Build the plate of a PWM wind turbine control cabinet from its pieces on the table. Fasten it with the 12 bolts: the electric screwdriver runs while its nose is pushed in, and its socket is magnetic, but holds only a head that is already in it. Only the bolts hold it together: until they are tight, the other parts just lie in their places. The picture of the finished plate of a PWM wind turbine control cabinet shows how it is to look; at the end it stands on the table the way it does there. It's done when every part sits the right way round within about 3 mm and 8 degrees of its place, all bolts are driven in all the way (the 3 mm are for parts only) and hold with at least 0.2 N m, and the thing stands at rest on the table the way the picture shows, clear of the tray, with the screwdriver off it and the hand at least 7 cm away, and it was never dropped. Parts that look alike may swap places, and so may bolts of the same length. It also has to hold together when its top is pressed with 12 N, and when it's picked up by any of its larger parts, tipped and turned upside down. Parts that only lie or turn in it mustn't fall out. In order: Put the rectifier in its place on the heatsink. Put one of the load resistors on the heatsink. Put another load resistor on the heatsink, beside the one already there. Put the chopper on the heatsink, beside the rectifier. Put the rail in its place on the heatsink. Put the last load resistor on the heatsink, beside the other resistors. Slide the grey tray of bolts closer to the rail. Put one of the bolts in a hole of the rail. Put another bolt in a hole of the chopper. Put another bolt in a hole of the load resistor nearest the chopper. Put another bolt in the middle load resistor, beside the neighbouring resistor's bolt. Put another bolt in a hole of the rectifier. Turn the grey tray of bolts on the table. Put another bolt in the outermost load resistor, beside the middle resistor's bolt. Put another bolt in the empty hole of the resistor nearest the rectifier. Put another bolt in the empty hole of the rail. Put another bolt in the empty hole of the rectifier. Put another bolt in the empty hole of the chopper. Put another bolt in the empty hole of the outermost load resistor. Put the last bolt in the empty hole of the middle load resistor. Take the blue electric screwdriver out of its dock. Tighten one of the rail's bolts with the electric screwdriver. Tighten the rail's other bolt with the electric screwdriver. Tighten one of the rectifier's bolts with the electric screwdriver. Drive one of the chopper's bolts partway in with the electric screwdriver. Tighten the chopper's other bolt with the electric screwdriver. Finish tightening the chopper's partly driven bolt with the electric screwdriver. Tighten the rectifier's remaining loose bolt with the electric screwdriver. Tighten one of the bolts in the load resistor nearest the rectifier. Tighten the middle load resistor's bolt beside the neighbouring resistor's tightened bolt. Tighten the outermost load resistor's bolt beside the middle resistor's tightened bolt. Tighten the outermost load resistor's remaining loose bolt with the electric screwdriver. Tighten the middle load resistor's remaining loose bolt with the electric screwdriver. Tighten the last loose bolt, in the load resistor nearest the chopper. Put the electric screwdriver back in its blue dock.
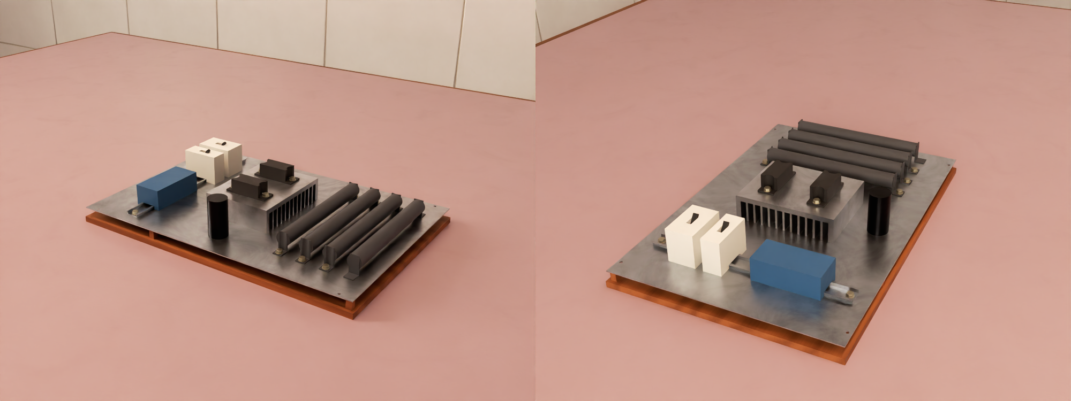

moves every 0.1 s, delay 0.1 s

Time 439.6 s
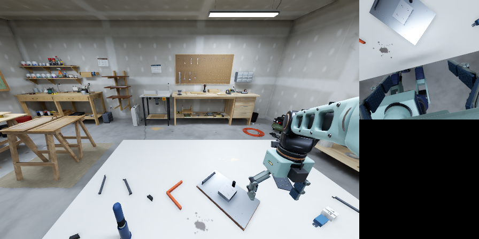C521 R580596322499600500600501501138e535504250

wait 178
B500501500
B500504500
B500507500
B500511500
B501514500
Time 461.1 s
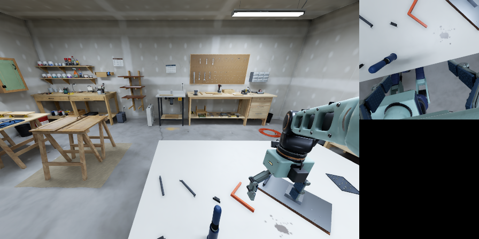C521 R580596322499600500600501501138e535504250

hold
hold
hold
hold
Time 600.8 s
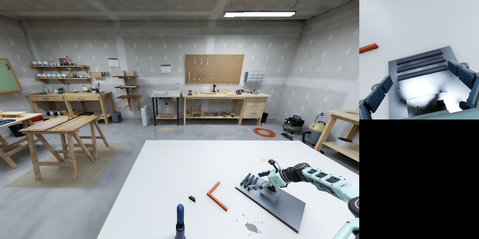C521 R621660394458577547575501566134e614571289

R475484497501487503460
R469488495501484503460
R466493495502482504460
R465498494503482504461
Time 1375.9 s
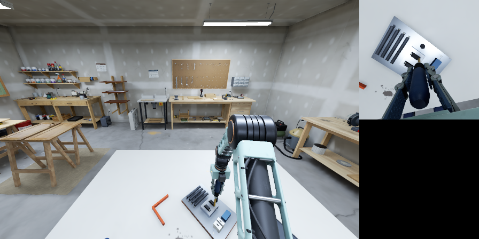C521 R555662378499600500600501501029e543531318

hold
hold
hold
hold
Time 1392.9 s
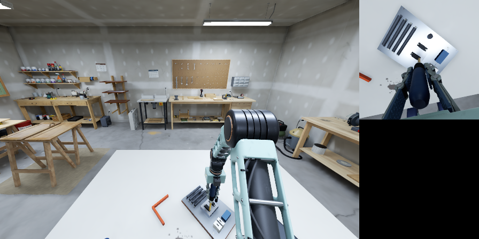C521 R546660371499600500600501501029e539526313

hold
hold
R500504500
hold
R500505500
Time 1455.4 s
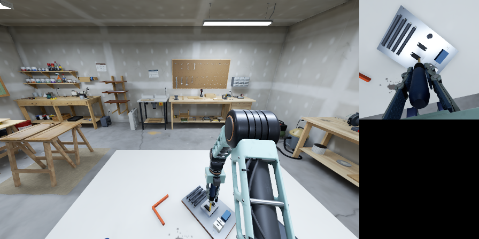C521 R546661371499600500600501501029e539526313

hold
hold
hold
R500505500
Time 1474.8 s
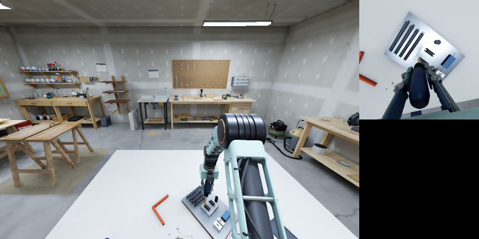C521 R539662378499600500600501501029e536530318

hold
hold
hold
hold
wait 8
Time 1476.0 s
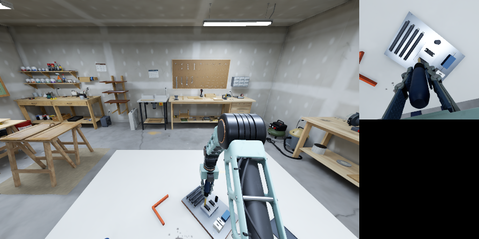C521 R539662378499600500600501501029e536530318

hold
hold
hold
hold
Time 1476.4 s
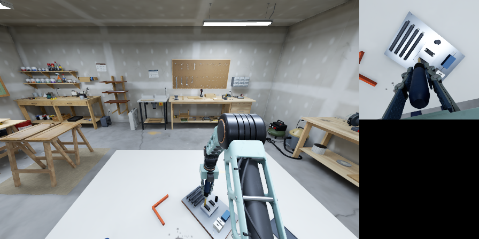C521 R539662378499600500600501501029e536530318

hold
hold
hold
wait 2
R500499500
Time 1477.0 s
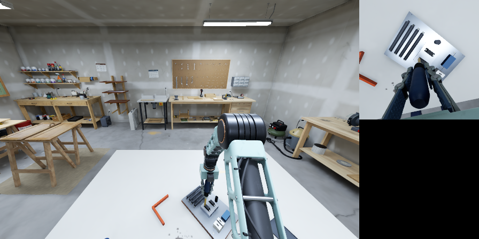C521 R539662378499600500600501501029e536530318

R500489500
R500485500
R500486499
R502489501
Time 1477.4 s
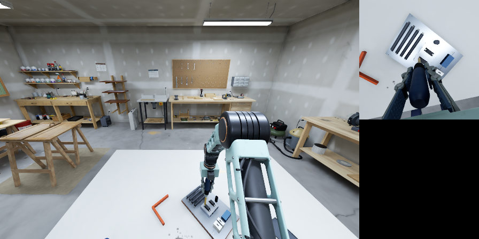C521 R539657378499600500600501501029e536528315

R504490505
R507493509
R509497512
R510500513
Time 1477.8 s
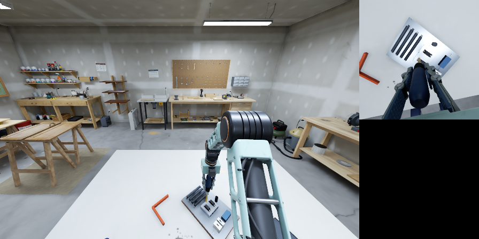C521 R542654381499600500600501501029e537527314

R510501513
R510502512
R508505510
R505506507
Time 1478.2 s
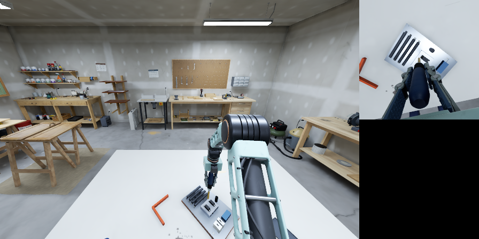C521 R546655386499600499600501501029e539531318

R503507503
hold
R500501500
hold
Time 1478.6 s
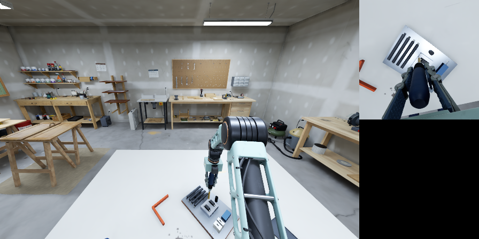C521 R547658387499600500600501501029e540533320

hold
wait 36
R501499499
R502500497
R503501496
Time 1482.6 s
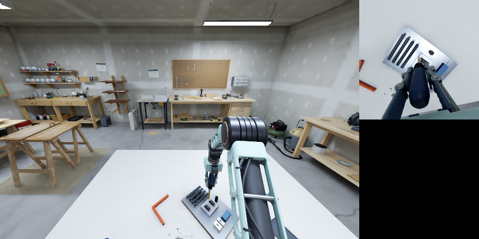C521 R547658387499600500600501501029e540533320

R503501496
R503500496
R502500497
hold
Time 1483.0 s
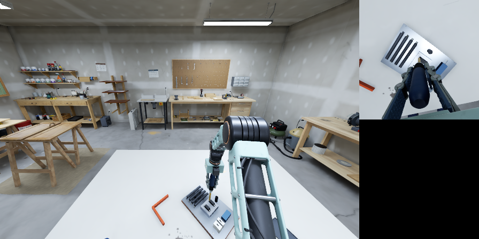C521 R549659385499600500600501501029e541533319

hold
hold
hold
hold
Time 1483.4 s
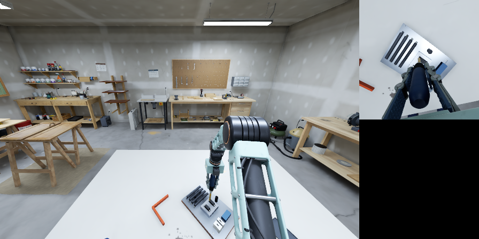C521 R549659385499600500600501501029e541532319

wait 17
R500501500
R500504500
R500505500
R500506500
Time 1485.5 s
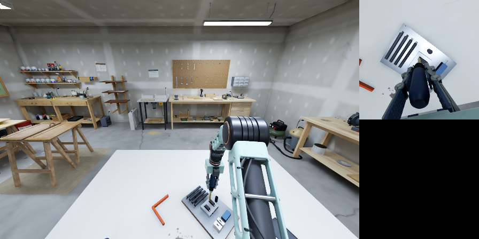C521 R549659386499600500600501501029e541533320

hold
R501504500
R501504500
R500504500
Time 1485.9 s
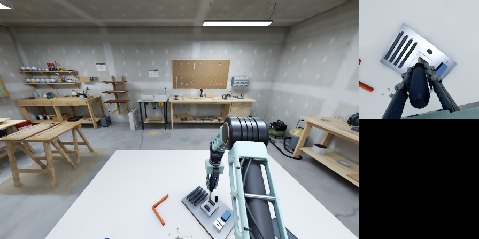C521 R549660386499600500600501501029e541533321

R500505500
hold
hold
R500505500
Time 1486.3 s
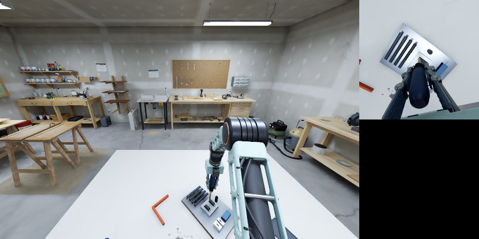C521 R549661386499600499600501501029e541534321

hold
hold
R500505499
hold
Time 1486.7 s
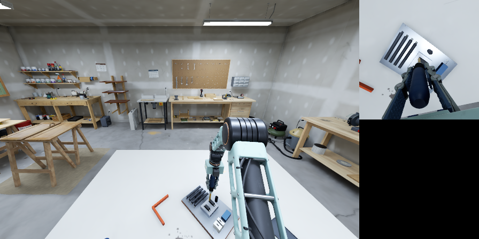C521 R549661386499600499600501501029e541534321

R500505500
hold
hold
R500505499
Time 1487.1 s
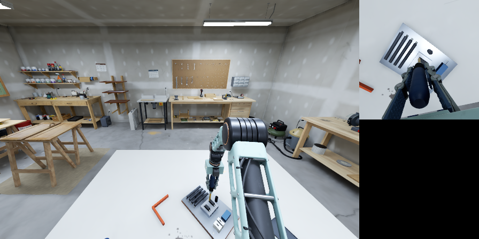C521 R549661386499600499600501501029e541534321

hold
R500505500
R500506500
hold
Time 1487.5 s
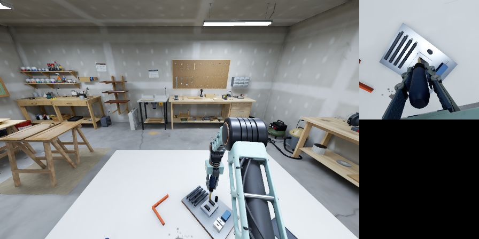C521 R549661386499600500600501501029e541534321

hold
hold
hold
hold
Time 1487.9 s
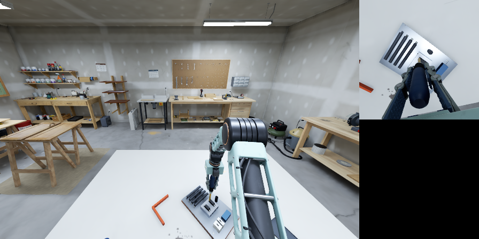C521 R549661386499600499600501501029e541534321

hold
hold
hold
R500506500
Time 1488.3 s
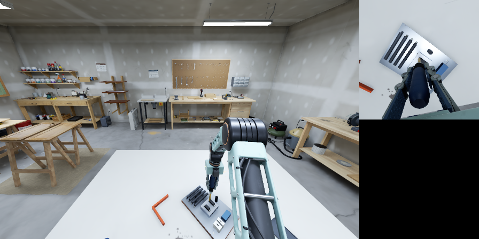C521 R549661386499600500600501501029e541534321

hold
hold
hold
hold
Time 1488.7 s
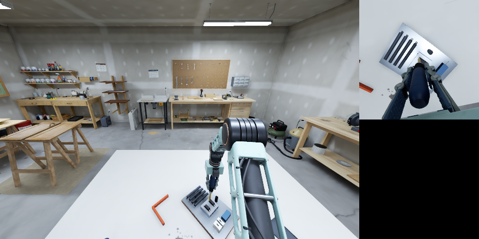C521 R549662386499600499600501501029e541534322

hold
hold
hold
hold
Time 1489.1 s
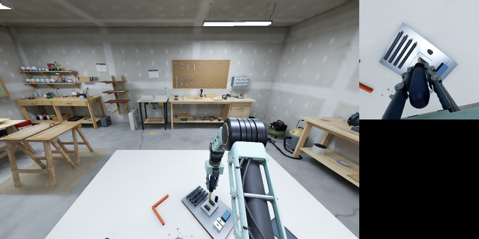C521 R549662386499600499600501501029e541535322

hold
hold
hold
hold
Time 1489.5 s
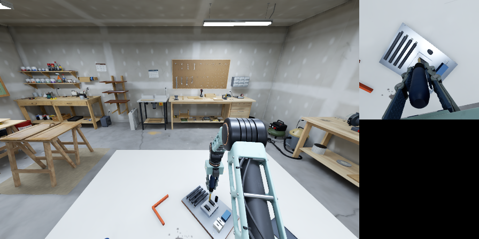C521 R549662386499600499600501501029e541535322

R501506500
hold
hold
hold
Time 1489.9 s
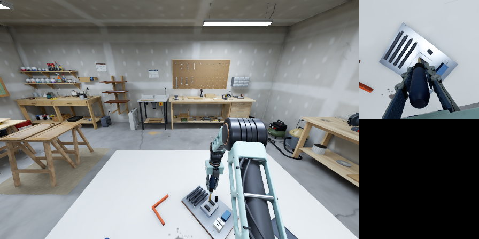C521 R549662386499600499600501501029e541535322

hold
hold
hold
hold
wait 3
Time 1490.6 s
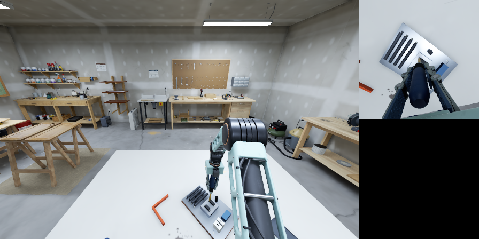C521 R549662386499600499600501501029e541535322

hold
hold
hold
hold
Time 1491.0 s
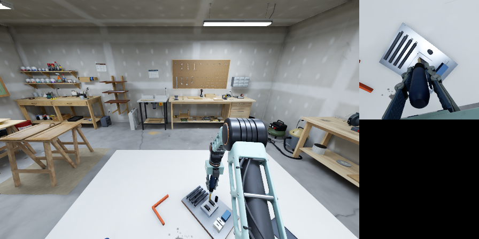C521 R549662386499600499600501501029e541535322

hold
hold
hold
hold
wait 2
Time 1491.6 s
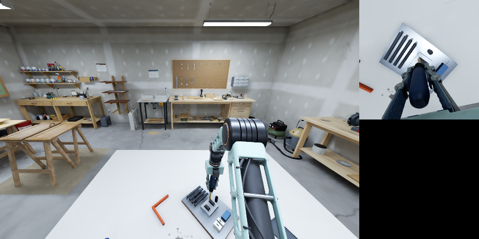C521 R549662386499600499600501501029e541535322

hold
hold
hold
hold
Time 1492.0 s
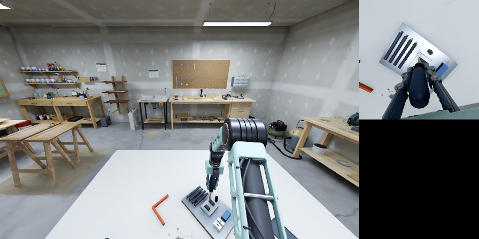C521 R549662386499600499600501501029e541535322

R500505499
R500499500
R500489500
R500485500
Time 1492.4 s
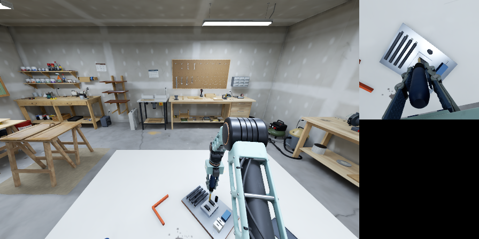C521 R549661386499600499600501501029e541534321

R500485500
R500488502
R502491507
R503493514
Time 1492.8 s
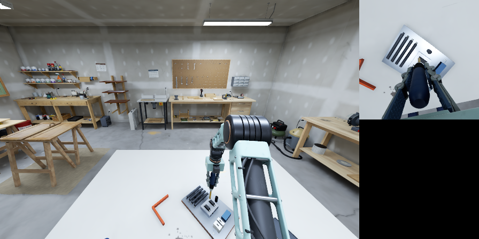C521 R549655387499600500600501501029e541531318

R504497519
R505500523
R505501525
R504501524
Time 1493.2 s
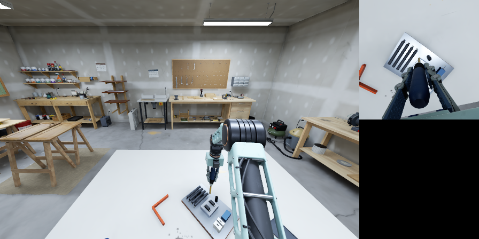C521 R551654395499600499600501501029e541536322

R504502522
R503506517
R502511510
R500514504
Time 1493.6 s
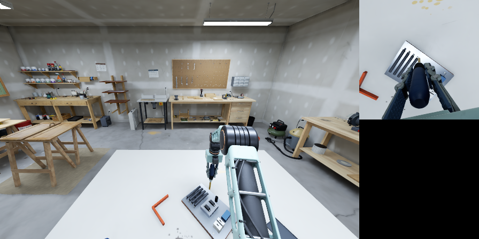C521 R552657404499600499600501501029e542544328

R500515501
R500514500
R500510499
R500505499
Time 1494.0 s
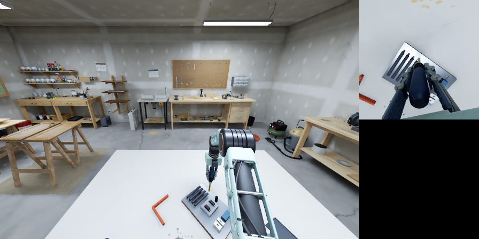C521 R552663405499600500600501501029e543547331

hold
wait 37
R498500499
R496501497
R495501496
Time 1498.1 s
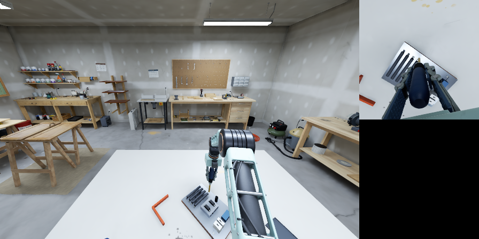C521 R552664404499600500600501501029e542548331

R496500496
R498500497
R499500499
R499500500
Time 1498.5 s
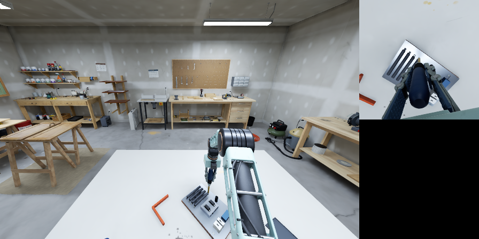C521 R550665403499600500600501501029e542547331

hold
hold
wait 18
R500498500
R501498500
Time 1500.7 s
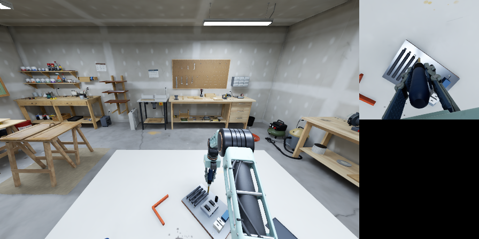C521 R550665403499600500600501501029e542547331

hold
hold
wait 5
R500500499
R500503499
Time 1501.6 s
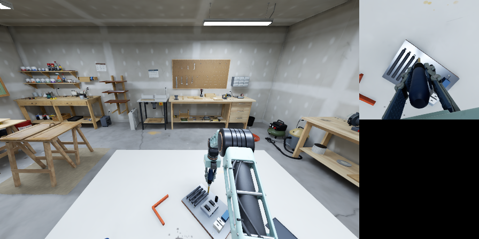C521 R550665403499600500600501501029e542547331

R500505500
R500505500
R500506499
hold
